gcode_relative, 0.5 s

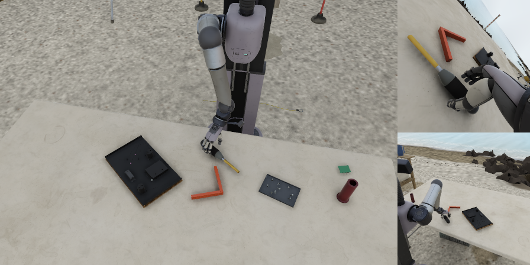R 478 -51 39, 4 5 -100, 86 -51 1, 59, tips 13 4 104, 18 75 106, 3 75 106, -11 76 102. Base. Camera 1321 73 1125, -64 -15 -76, -21 98 -1

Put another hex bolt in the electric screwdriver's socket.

G91 G1 X0.1 Y1.1 Z17.2 A-1.8 B1.5 C-0.4 S60.3
M100 (thumb) -0.1 -1.0 0.1
